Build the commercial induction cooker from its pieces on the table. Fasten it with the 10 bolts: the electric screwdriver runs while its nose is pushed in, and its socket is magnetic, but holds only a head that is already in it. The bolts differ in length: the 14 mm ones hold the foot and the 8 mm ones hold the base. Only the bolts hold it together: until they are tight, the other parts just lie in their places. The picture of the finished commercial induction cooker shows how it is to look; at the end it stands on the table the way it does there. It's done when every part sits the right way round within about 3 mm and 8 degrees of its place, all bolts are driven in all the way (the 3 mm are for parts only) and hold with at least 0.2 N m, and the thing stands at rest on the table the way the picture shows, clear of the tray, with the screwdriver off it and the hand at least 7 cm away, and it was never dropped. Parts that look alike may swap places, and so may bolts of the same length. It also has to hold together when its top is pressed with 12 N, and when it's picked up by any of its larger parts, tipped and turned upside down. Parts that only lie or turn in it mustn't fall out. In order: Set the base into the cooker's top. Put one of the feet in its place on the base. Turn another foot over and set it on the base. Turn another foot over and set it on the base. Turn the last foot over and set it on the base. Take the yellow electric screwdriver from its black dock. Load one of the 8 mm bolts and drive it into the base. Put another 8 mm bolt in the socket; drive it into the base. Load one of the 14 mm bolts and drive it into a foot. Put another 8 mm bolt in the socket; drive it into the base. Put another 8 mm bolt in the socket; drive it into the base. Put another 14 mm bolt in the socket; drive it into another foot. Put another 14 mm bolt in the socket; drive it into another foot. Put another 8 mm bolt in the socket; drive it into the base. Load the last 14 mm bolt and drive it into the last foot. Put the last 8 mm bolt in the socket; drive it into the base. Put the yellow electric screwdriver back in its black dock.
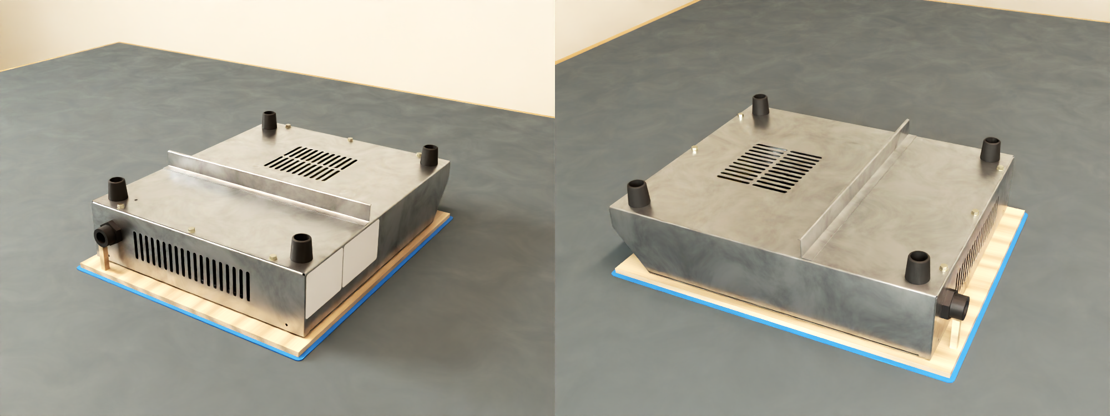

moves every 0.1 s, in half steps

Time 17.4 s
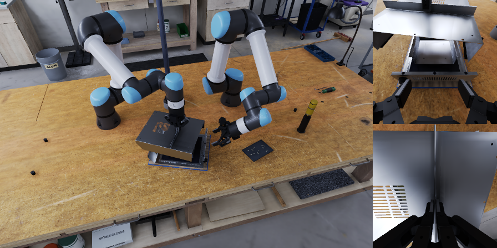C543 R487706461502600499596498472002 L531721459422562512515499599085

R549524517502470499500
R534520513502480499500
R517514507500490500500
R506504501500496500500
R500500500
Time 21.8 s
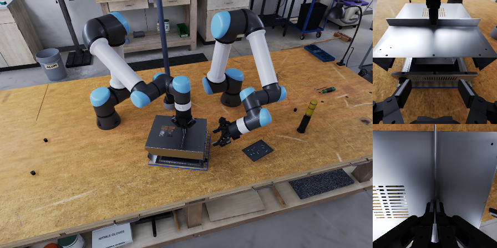C543 R494711464502600500599498486002 L531721459422562512515499599085

R500500503
R499504506
R501506504500502500500
R500508500
R500506500
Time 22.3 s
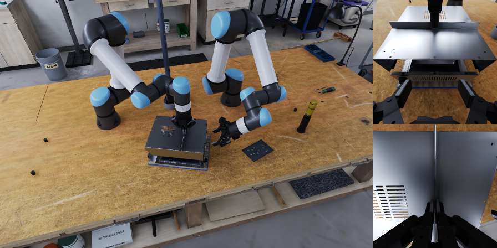C543 R494713464503600500599497485002 L531721459422562512515499599085

R498506501
R498508501
R500508500
R502506499
R500506500
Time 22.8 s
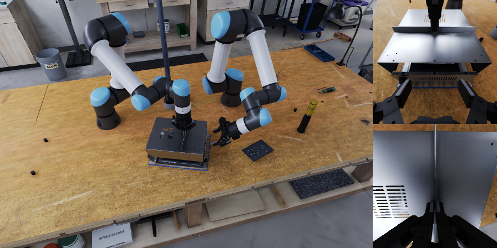C543 R494716464503600500599497485002 L531721459422562512515499599085

R501508502
R503508500
R502508499
R502506499
R504506499
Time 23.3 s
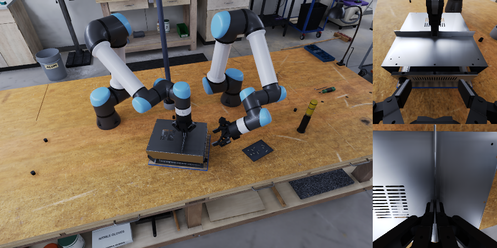C543 R494719464503600500599497485002 L531721459422562512515499599085

R504506499
R502508499
R502508499
R502508499
R501508502
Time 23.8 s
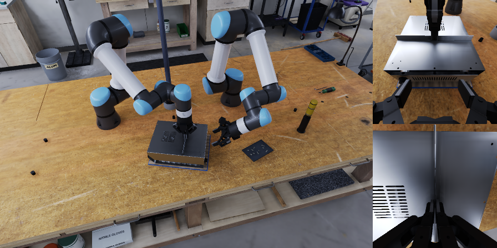C543 R495722464503600500599497485002 L531721459422562512515499599085

R500508500
R500508500
R500506500
R500506500
R500508500
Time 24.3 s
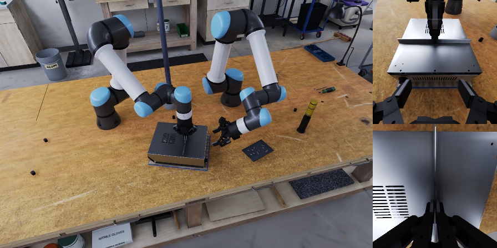C543 R495725464503600500599497485002 L531721459422562512515499599085

R500508500
R500508500
R500506500
R500504500
hold
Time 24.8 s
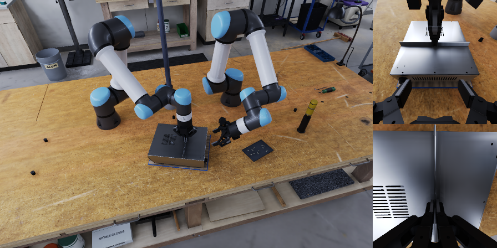C543 R495728464503600500599497485002 L531721459422562512515499599085

hold
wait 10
R500498500
hold
R500500500
R500502500
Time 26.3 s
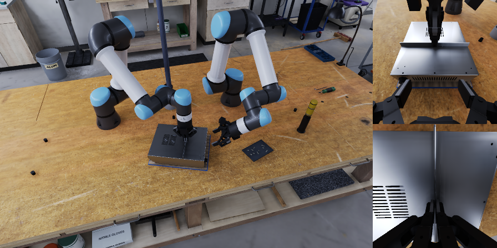C543 R495728464503600500599497485002 L531721459422562512515499599085

hold
R500500500
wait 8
R500504500500500500526
hold
hold
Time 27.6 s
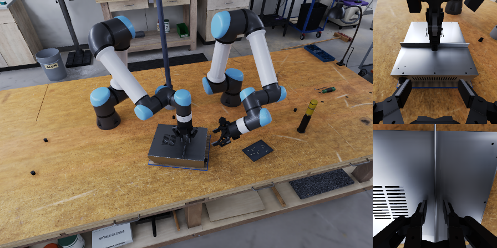C543 R495729464503600500599497485031 L531721459422562512515499599085

hold
hold
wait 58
R500498500 L500498500
R500494500 L498496504
R500486500 L494492509500502497500
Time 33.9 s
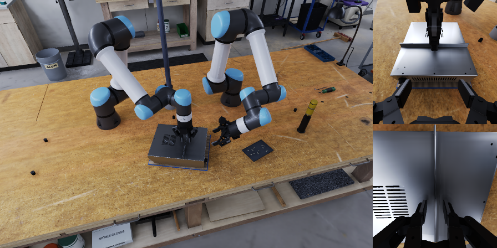C543 R495728464503600500599497485032 L531721459422562512515499599085

R497476500500502500500 L484488519500504493500
R492468499500506500500 L469486536498506490500
R482468495500512500500 L457486554497510485500
R465478492502524499500 L449490567496514481500
R449490489504538499500 L442494574495514479500
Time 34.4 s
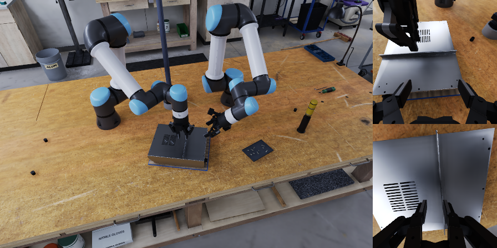C543 R489721463503600500596497471032 L520718473433572517524499597085

R434498485506548498500 L439500577495514479500
R425502484506552498500 L439504577495516479460
R425506484506554498500 L439510577493516480460
R423506483506556498500 L437512578493516480460
R423506483505556497500 L441516576493514480484
